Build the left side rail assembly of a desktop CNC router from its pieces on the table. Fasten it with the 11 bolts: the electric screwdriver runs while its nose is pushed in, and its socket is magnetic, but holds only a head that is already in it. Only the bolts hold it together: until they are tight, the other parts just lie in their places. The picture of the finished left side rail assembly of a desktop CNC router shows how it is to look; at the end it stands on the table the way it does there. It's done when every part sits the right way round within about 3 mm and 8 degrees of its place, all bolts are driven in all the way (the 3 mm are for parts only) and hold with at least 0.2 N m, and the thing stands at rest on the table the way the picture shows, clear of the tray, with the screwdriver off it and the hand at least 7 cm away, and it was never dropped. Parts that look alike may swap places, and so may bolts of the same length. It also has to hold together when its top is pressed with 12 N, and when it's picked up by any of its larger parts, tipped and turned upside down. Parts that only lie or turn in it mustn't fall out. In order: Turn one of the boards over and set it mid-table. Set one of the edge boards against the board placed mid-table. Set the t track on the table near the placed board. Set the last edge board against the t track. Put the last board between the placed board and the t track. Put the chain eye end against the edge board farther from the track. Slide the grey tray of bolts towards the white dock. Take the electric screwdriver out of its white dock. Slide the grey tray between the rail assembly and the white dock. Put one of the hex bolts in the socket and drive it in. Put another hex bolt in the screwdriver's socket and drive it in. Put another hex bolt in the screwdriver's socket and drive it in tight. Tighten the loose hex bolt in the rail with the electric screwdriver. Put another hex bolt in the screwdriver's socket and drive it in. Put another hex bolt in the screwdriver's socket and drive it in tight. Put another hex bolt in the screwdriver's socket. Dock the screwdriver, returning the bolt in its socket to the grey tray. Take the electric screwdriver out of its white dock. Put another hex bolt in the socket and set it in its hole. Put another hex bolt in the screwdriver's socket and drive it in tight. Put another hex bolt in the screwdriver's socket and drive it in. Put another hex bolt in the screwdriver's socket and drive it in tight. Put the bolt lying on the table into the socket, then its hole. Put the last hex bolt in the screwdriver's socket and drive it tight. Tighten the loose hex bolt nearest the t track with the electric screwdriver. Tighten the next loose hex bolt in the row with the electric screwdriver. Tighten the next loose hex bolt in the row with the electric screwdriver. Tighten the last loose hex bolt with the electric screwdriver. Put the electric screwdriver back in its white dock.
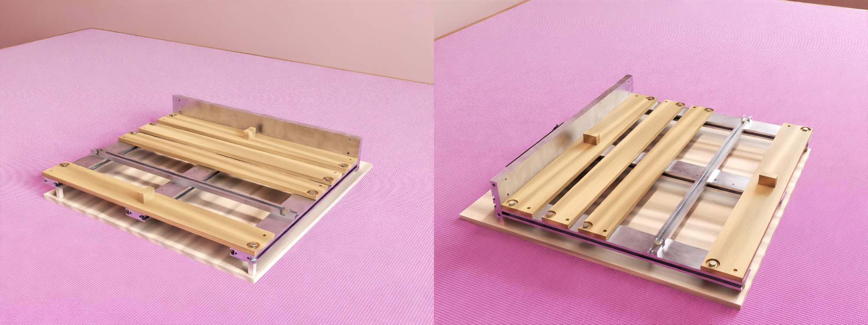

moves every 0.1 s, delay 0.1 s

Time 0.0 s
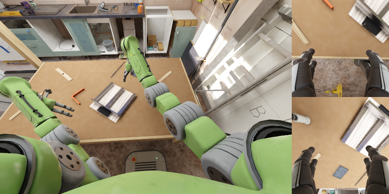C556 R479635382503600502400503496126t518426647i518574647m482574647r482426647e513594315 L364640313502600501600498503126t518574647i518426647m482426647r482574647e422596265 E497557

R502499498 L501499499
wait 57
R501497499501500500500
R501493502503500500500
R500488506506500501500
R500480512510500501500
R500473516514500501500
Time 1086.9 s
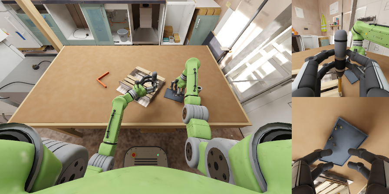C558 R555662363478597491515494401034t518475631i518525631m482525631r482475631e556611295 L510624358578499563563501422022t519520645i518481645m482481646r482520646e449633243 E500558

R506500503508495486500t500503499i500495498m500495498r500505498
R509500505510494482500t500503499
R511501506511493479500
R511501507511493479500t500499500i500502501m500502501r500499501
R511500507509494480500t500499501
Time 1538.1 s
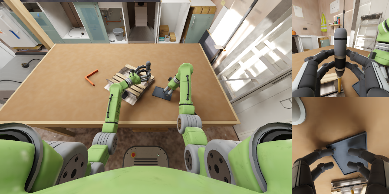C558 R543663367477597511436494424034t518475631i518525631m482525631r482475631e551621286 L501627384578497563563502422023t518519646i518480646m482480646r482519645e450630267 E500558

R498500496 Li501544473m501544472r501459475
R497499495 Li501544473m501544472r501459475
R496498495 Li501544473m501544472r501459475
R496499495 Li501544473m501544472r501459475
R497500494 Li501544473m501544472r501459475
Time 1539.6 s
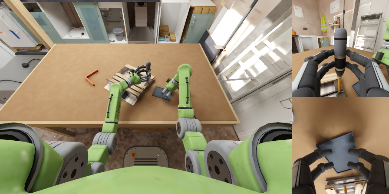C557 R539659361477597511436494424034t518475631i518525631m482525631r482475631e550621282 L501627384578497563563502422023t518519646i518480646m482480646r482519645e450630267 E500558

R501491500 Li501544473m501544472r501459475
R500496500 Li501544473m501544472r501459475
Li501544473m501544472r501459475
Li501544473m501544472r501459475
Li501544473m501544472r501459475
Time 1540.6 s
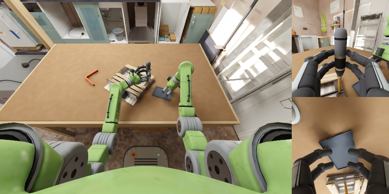C557 R539656362477597511436494424034t518475631i518525631m482525631r482475631e550619283 L501627384578497563563502422023t518519646i518480646m482480646r482519645e450630267 E500558

Li501544473m501544472r501459475
Li501544473m501544472r501459475
Li501544473m501544472r501459475
Li501544473m501544472r501459475
Li501544473m501544472r501459475
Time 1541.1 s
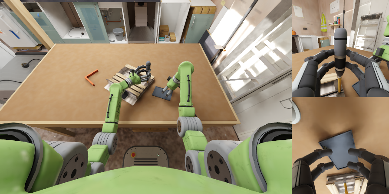C557 R539656362477597511436494424034t518475631i518525631m482525631r482475631e550619283 L501627384578497563563502422023t518519646i518480646m482480646r482519645e450630267 E500558

Li501544473m501544472r501459475
Li501544473m501544472r501459475
Li501544473m501544472r501459475
Li501544473m501544472r501459475
Li501544473m501544472r501459475
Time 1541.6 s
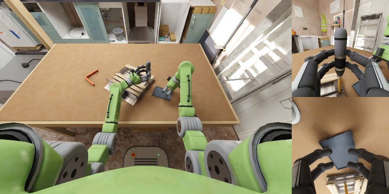C557 R539656362477597511436494424034t518475631i518525631m482525631r482475631e550619283 L501627384578497563563502422023t518519646i518480646m482480646r482519645e450630267 E500558

Li501544473m501544472r501459475
Li501544473m501544472r501459475
Li501544473m501544472r501459475
Li501544473m501544472r501459475
Li501544473m501544472r501459475
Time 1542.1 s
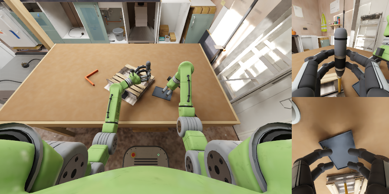C557 R539656362477597511436494424034t518475631i518525631m482525631r482475631e550619283 L501627384578497563563502422023t518519646i518480646m482480646r482519645e450630267 E500558

Li501544473m501544472r501459475
Li501544473m501544472r501459475
Li501544473m501544472r501459475
Li501544473m501544472r501459475
Li501544473m501544472r501459475
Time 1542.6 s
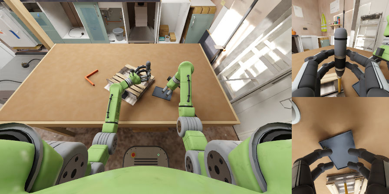C557 R539656362477597511436494424034t518475631i518525631m482525631r482475631e550619283 L501627384578497563563502422023t518519646i518480646m482480646r482519645e450630267 E500558

Li501544473m501544472r501459475
Li501544473m501544472r501459475
Li501544473m501544472r501459475
Li501544473m501544472r501459475
Li501544473m501544472r501459475
Li501544473m501544472r501459475
Li501544473m501544472r501459475
Li501544473m501544472r501459475
Li501544473m501544472r501459475
Li501544473m501544472r501459475
Li501544473m501544472r501459475
Li501544473m501544472r501459475
Li501544473m501544472r501459475
Li501544473m501544472r501459475
Li501544473m501544472r501459475
Li501544473m501544472r501459475
Li501544473m501544472r501459475
Li501544473m501544472r501459475
Li501544473m501544472r501459475
Li501544473m501544472r501459475
Li501544473m501544472r501459475
Li501544473m501544472r501459475
Li501544473m501544472r501459475
Li501544473m501544472r501459475
Li501544473m501544472r501459475
Li501544473m501544472r501459475
Li501544473m501544472r501459475
Li501544473m501544472r501459475
Li501544473m501544472r501459475
Li501544473m501544472r501459475
Li501544473m501544472r501459475
Li501544473m501544472r501459475
Li501544473m501544472r501459475
Li501544473m501544472r501459475
Li501544473m501544472r501459475
Li501544473m501544472r501459475
Li501544473m501544472r501459475
Li501544473m501544472r501459475
Li501544473m501544472r501459475
Li501544473m501544472r501459475
Li501544473m501544472r501459475
Li501544473m501544472r501459475
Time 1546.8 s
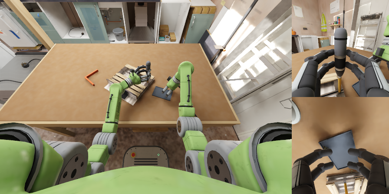C557 R539656362477597511436494424034t518475631i518525631m482525631r482475631e550619283 L501627384578497563563502422023t518519646i518480646m482480646r482519645e450630267 E500558

Li501544473m501544472r501459475
Li501544473m501544472r501459475
Li501544473m501544472r501459475
Li501544473m501544472r501459475
Li501544473m501544472r501459475
Li501544473m501544472r501459475
Li501544473m501544472r501459475
L500505499i501544473m501544472r501459475
L500506498i501544473m501544472r501459475
L500506498i501544473m501544472r501459475
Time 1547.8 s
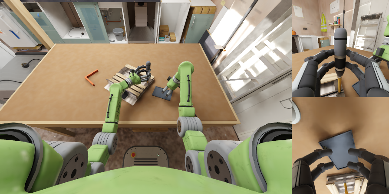C557 R539656362477597511436494424034t518475631i518525631m482525631r482475631e550619283 L501627384578497563563502422023t518519646i518480646m482480646r482519645e450630267 E500558

Li501544473m501544472r501459475
Li501544473m501544473r501459475
Li501544473m501544473r501459475
Li501544473m501544473r501459475
L500505499500501501500i501544473m501544473r501459475
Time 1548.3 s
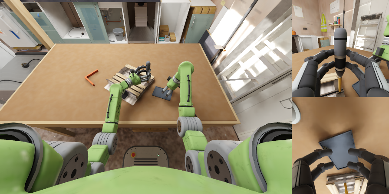C557 R539656362477597511436494424034t518475631i518525631m482525631r482475631e550619283 L501627384578497563563501422023t518519646i518480646m482480646r482520645e450630267 E500558

Li501544473m501544473r501459475
Li501544473m501544472r501459475
Li501544473m501544472r501459475
Li501544473m501544473r501459475
Li501544473m501544473r501459475
